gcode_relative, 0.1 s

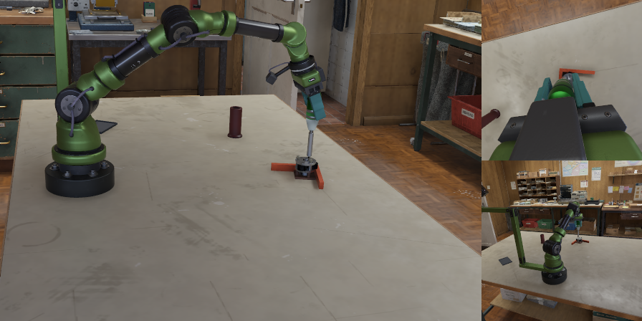R 620 -17 178, 37 0 -93, -2 -100 -1, 41. Camera -49 -1558 633, 27 90 -34, 96 -27 5

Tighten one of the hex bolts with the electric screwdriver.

G91 G1 X0.1 Y0.0 Z-2.5 A0.0 B0.0 C0.0 S1.0
